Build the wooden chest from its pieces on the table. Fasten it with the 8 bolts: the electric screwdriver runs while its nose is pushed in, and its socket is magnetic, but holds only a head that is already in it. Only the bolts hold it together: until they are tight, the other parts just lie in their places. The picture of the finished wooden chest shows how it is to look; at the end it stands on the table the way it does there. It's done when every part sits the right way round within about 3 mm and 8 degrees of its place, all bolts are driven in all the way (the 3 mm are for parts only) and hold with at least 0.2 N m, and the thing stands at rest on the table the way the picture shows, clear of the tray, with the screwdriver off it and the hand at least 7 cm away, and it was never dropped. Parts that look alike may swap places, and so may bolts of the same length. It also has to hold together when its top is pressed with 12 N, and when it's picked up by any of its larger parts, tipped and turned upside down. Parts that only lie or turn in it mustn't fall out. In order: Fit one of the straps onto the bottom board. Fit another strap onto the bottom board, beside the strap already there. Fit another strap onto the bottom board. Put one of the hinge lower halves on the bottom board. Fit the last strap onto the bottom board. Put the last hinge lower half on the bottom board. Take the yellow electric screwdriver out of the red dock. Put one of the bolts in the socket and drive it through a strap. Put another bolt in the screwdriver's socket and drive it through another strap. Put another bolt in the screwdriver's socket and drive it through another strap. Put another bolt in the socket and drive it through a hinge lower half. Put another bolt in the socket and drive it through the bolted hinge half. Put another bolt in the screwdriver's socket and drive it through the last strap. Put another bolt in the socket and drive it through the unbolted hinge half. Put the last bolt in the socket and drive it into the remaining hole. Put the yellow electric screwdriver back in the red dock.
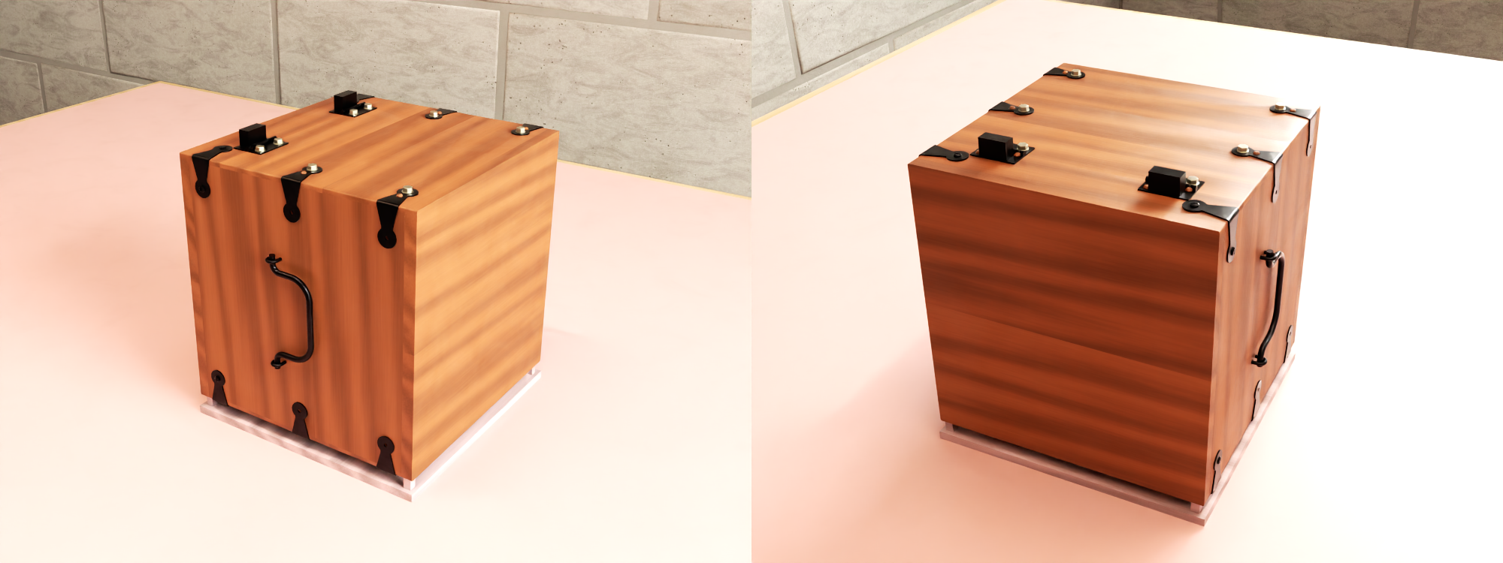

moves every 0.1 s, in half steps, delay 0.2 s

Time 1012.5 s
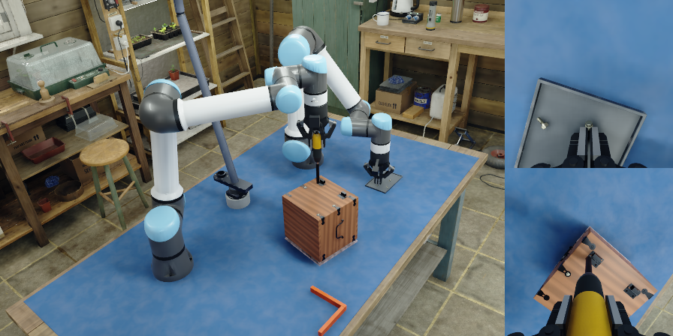C532 R536701599501600500597499478030 L605788659500600500408500540002

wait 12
L500500500
R500504500 L498496501
R500498500 L497484500
R500492500 L496464495499506506500
R500488500 L493444488500512513500
R500474497 L485426481498520524500
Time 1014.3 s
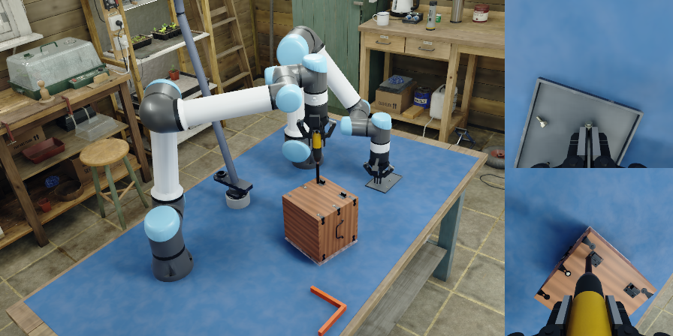C532 R536701599500600500597500478030 L605787659500600500408500540002

R505458494 L477412473496526531500
R512448483 L469404463495530536500
R522440473 L464404457495532539500
R528440468500500503500 L461412449492532542500
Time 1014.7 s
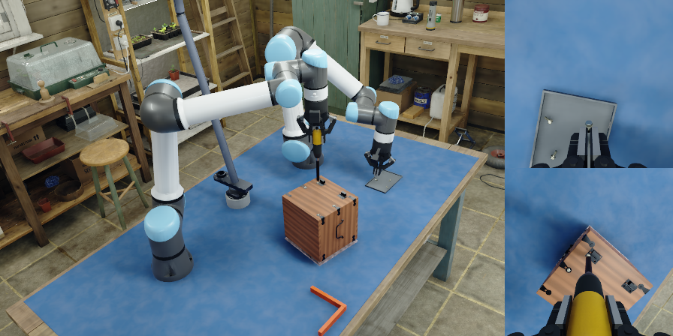C532 R537696599501600500597499478030 L602772655486599500415488552002

R532446466 L456416443487532543500
R524462472 L453422438486530541500
R515476483 L449428431484528542500
R508490494 L446438426482528542500
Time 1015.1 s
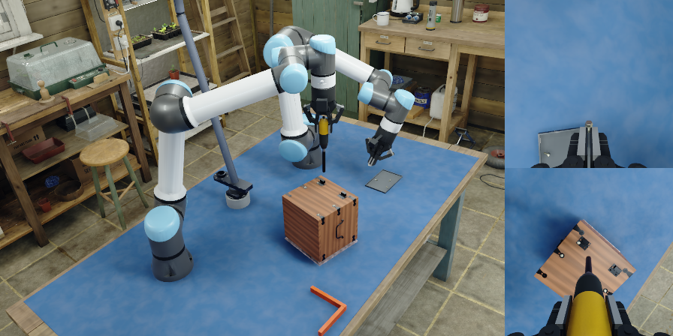C532 R542683592499600499597500478030 L593753645460592500436472571002

L442444421479528541500
L440452418477526543500
L438460416477522543500
L437466415474520542500
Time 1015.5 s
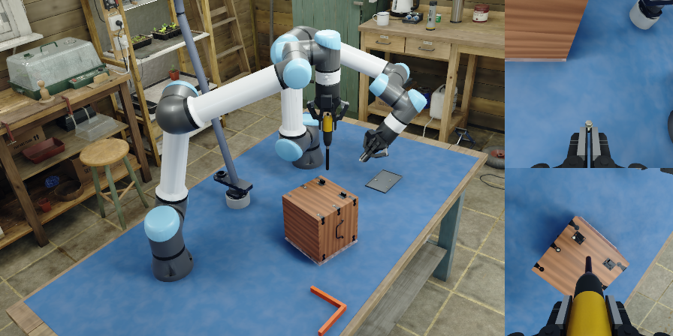C532 R544680590499600499597501478030 L582738629437577501462467586002

L437472415472518542500
L435478411472518542500
L436482413470514540500
L436486420472512536500
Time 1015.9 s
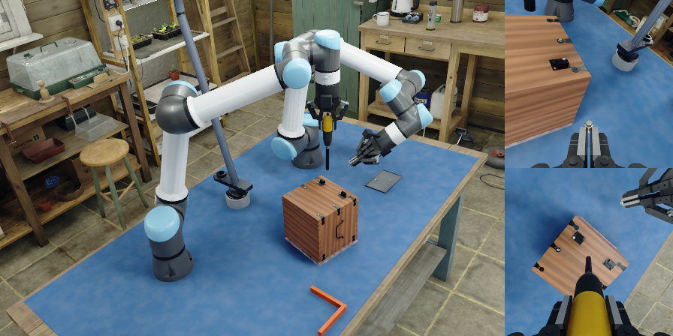C532 R544680590499600499597501478030 L568731611417556501485476596002

L439490431474508532500
L447492450481504525500
L458494469488502517500
L472496483
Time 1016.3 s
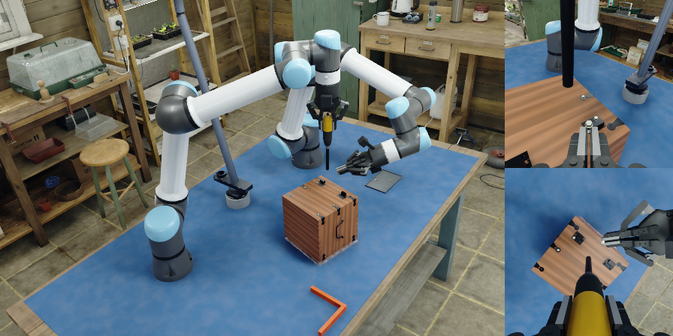C532 R544680590499600499597501478030 L554727594406534502500494600002

L484498495
L493498500
L498498501
hold
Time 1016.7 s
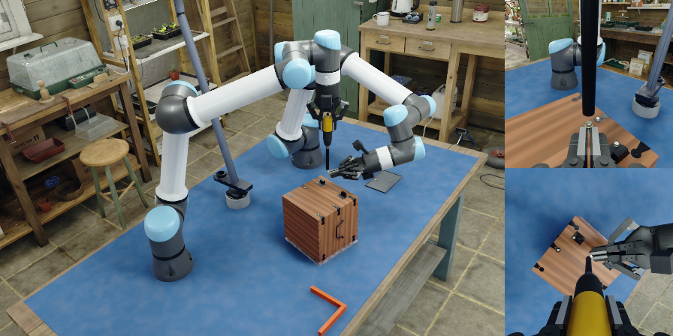C532 R544680590499600499597501478030 L548726590404527501501499600002

hold
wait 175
R502500499
R503504500
R503504500500498500500
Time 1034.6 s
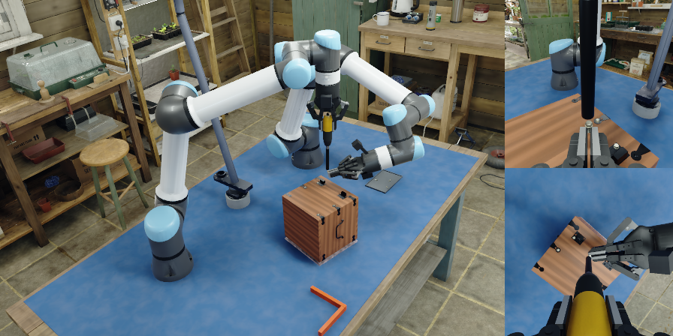C532 R544680590499600499597501478030 L547726590404527501501500600002

R501504502
R501504502
R500504500
R500504500
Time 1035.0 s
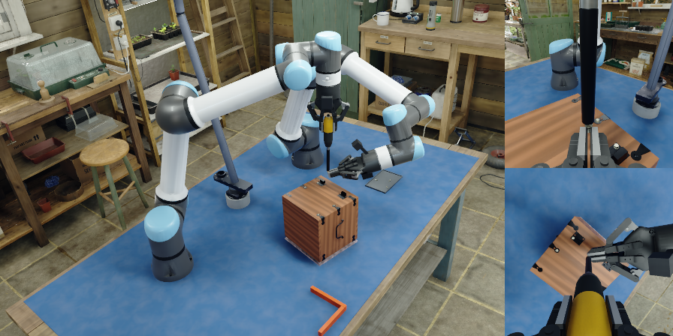C532 R545681590499600499598501478030 L547726590404527501501500600002

hold
R500504500500504500500
R500502500500510500500
R500502500500512500500
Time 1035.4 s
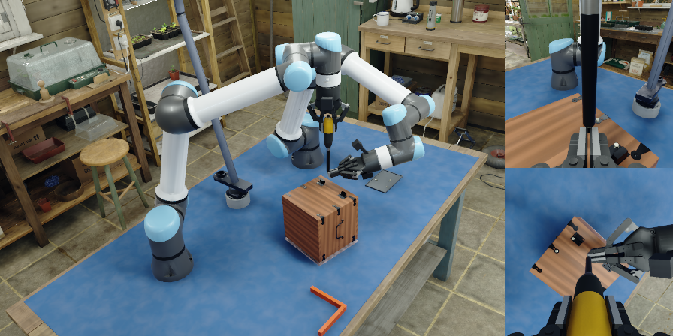C532 R545682590499600500598501478030 L547726590404527501501500600002

R500500500500512500500
R500500500500512500500
R500500500500512500500
R500500500500514500500
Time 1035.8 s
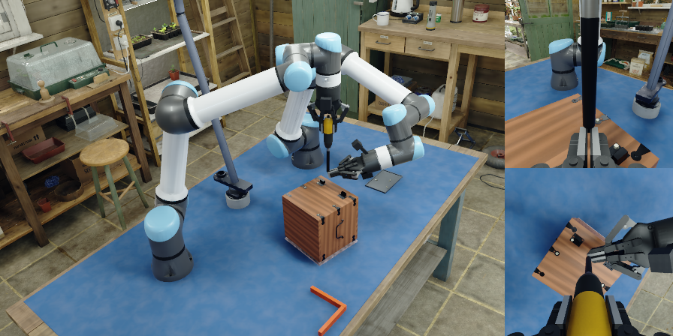C532 R545682590499600500595501470030 L547726590404527501501500600002

R500500500500512500500
R500500500500506500500
R500500500500502500500
hold
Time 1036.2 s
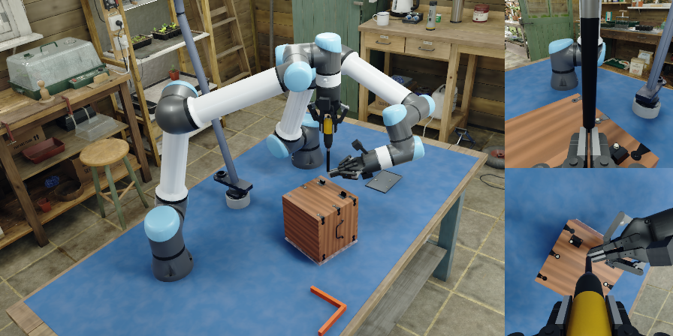C532 R545682590499600500592501461030 L547726590404527501501500600002

hold
hold
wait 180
L500500500500500500514
L500500500500500500503
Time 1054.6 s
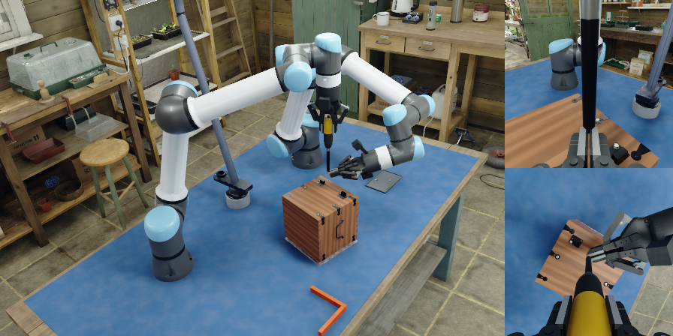C532 R545683590499600500592501461030 L547726590404527501501500600002

hold
hold
hold
hold
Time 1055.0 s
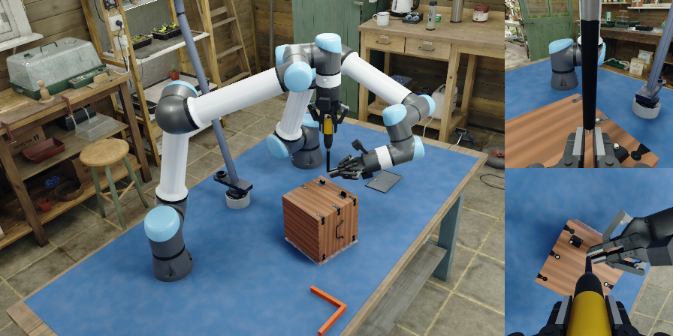C532 R545683590499600500592501461030 L547726590404527501501500600008

hold
L504502499
R499496498 L510504500
L519508505496502498500
R500494500 L530512512488504494500
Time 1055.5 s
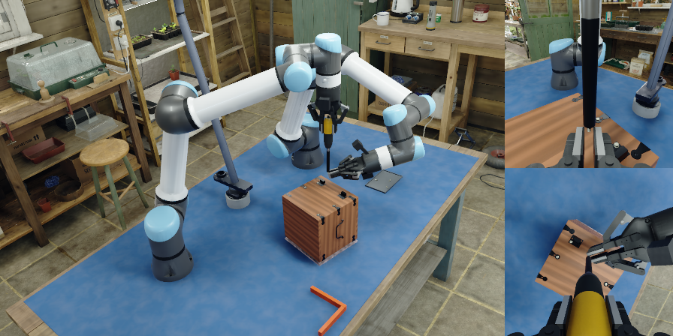C532 R545683590499600500592501461030 L548726590404527501501500600008

R495504506 L541520524476508488500
R485518514 L548528536463514481500
R479536519 L552536548452520474500
R479548521 L553542555447524470500
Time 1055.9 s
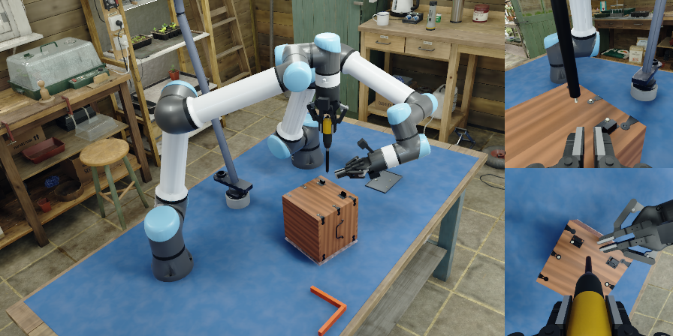C532 R544683591499600500592501461030 L555730594406533501506513599008

R480550520500500497500 L553546560443530468500
R485546514 L552546561444534467500
R492532506 L553544563446538466500
R498518501 L553544563449540466500
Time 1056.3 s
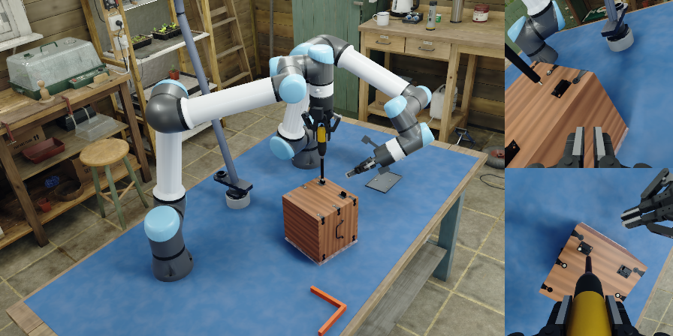C532 R539693595500600500592500461030 L567739606415552501530547583008

R500506500 L555544561452544466500
R500500500 L553542560455546464500
L552542561458548464500
L553542563460552465500
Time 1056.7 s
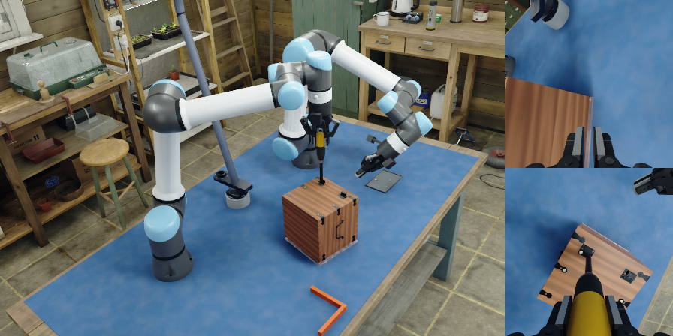C532 R539697596500600500592500461030 L579749619429571501563562547008

L552544561464554467500
L553544560466556466500
L553544560469558466500
L555544561473560465500
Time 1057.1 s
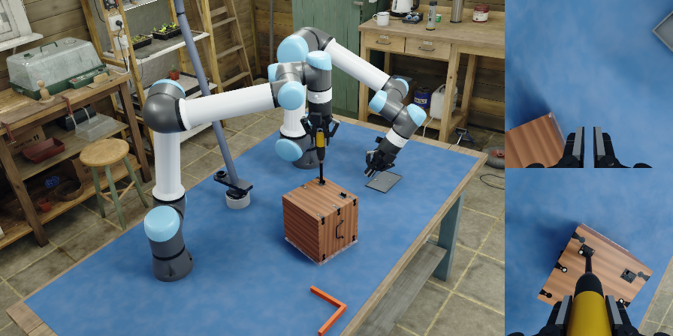C532 R539697596500600500592500461030 L590758633448585501585552501008

L553542563479560466500
L552540561482562466500
L553542560483564465500
L553544560487562467500
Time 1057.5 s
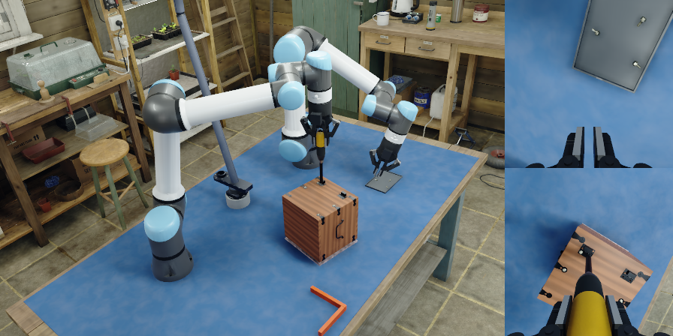C532 R539697596500600500592500461030 L602768646470595501584527454008

L547544555492556470500
L540546545497548472500
L527546532499534478500
L515542519499520488500
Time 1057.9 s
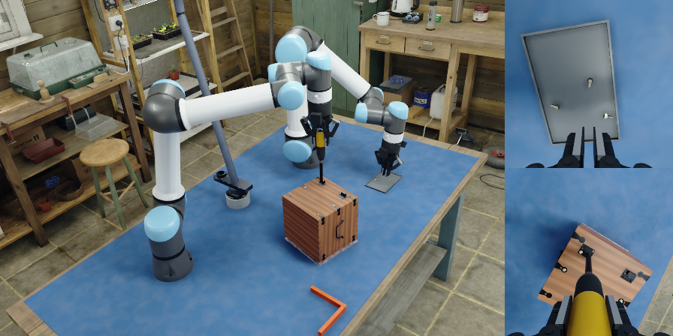C532 R539697596500600500592500461030 L613777658491600501559506420008

L507532510500510493500
L502520503
L500510500
hold
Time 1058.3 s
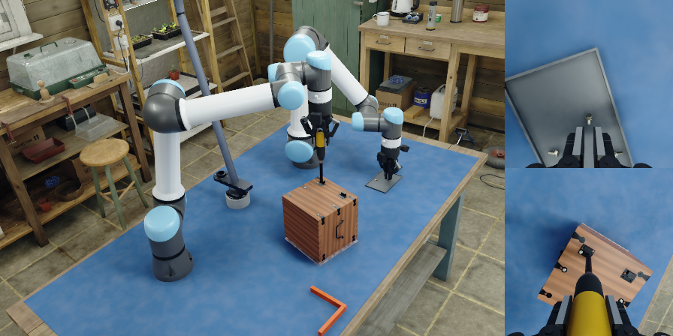C532 R539697596500600500592500461030 L616785662499600500548501412008

hold
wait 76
L499500498
L499504498
L497508500
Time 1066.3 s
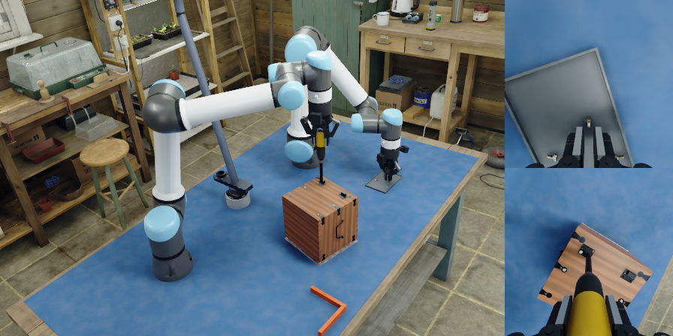C532 R539697596500600500592500461030 L616786662500600501548501412008

L497510500
L500508500
L500508500
L500506500
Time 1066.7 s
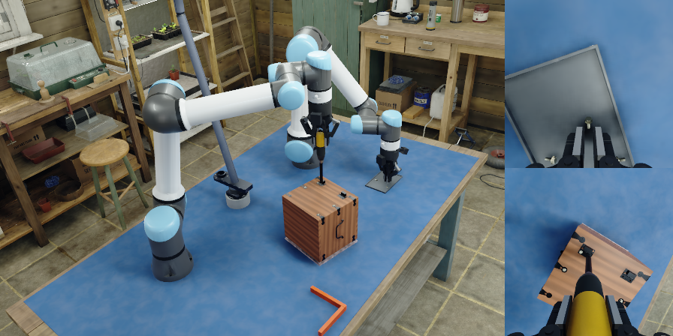C532 R539697596500600500592500461030 L616787662500600501548501412008

L500504500
L500502500
hold
hold
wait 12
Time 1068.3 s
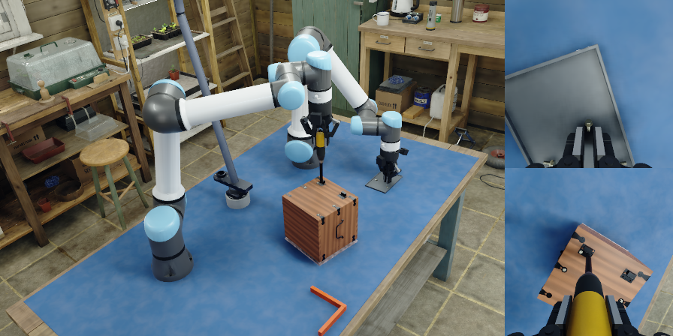C532 R539697596500600500592500461030 L616788662500600500548500412008

hold
hold
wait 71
L500502500500500500495
hold
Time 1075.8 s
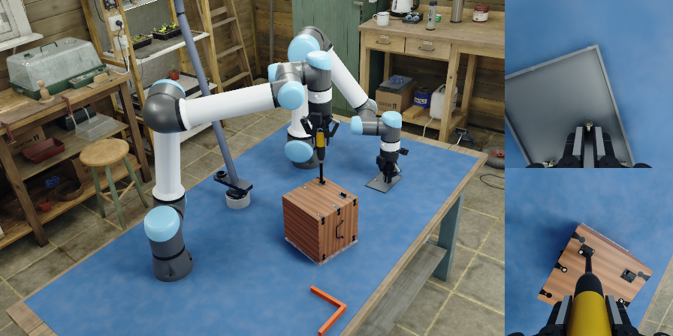C532 R539697596500600500592500461030 L616788662500600500548500412008

hold
hold
hold
hold
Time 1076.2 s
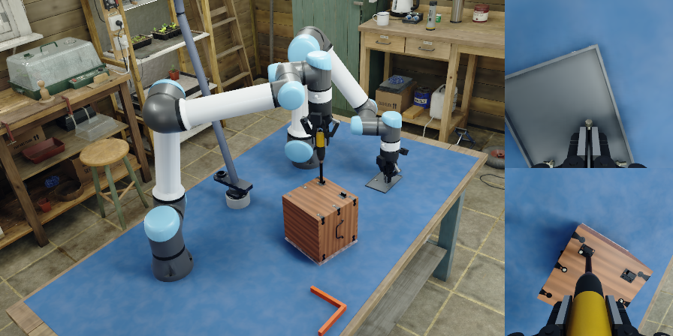C532 R539697596500600500592500461030 L616788662500600500548500412002

hold
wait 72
R500500500
R500502500
R501502502
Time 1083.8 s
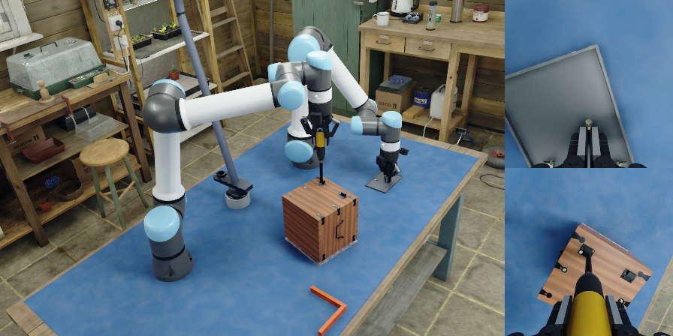C532 R539697596500600500592500461030 L616788662500600500548500412002

R501502502
R500502500
R500502500
R500502500
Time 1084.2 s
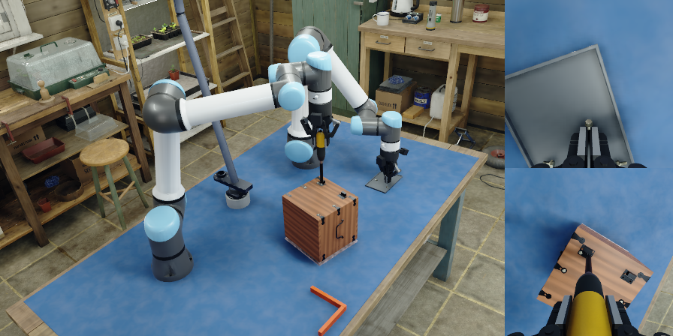C532 R539698596500600500592500461030 L616788662500600500548500412002

hold
R500498500 L500500500
hold
hold
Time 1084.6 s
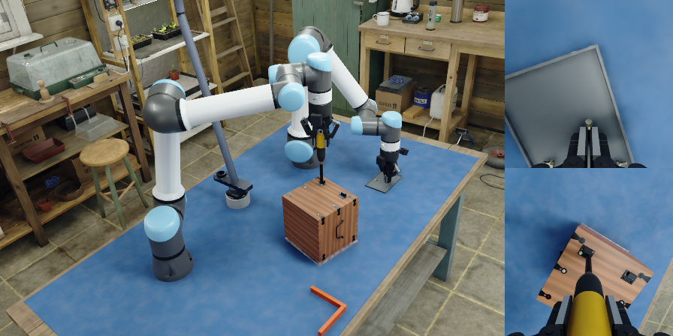C532 R539699596500600500592500461030 L616788662500600500548500412002

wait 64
R500500500
hold
R497502500
hold
R499500498
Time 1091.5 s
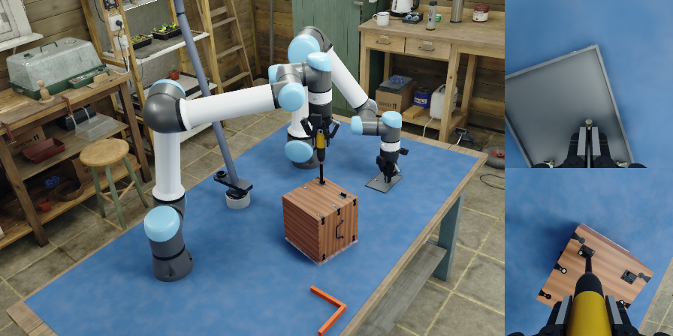C532 R539698596500600500592500461030 L616788662500600500548500412002

R499500498
hold
R499500498
R499500498
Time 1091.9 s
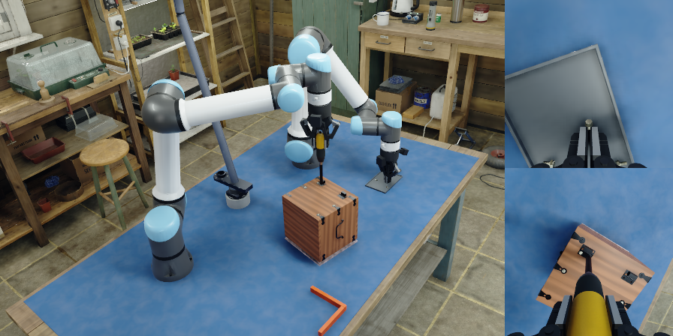C532 R539699596501600500592499461030 L616788662500600500548500412002

hold
R500502500
hold
R500502500
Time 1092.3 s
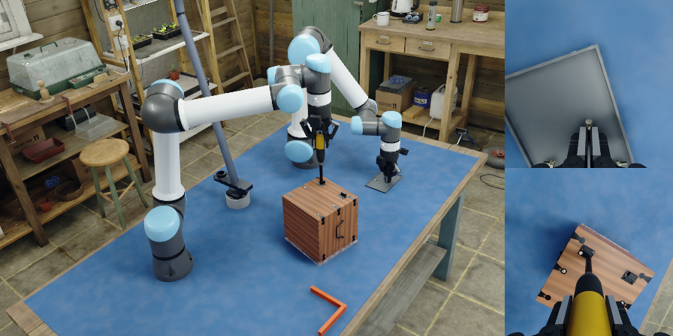C532 R539699595501600500592499461030 L616788662500600500548500412002

R501502502
hold
hold
hold
hold
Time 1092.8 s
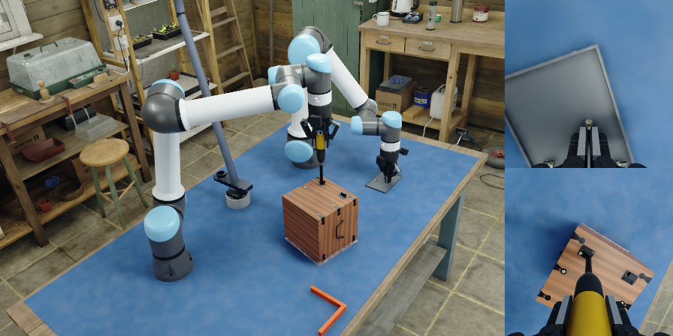C532 R539699596501600500592499461030 L616788662500600500548500412002

hold
hold
hold
hold
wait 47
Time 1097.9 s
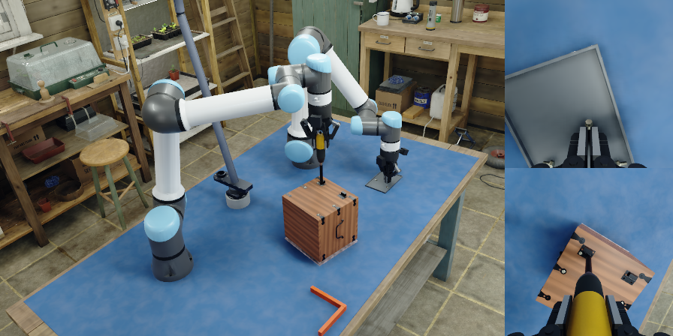C532 R539700596501600500592499461030 L616788662500600500548500412002

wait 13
R500506500
R500508500
R500508500
R500508500
R500510500
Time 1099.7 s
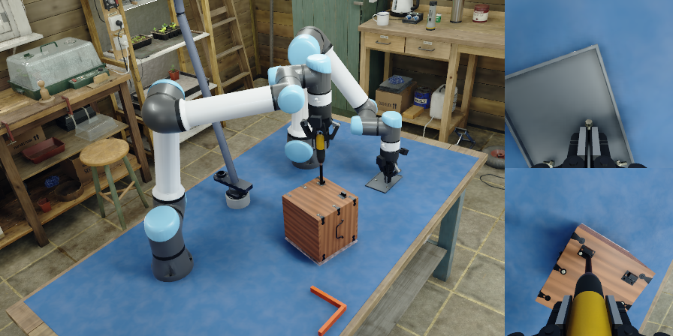C532 R539700596501600500592499461030 L616788662500600500548500412002

hold
R500510500
hold
hold
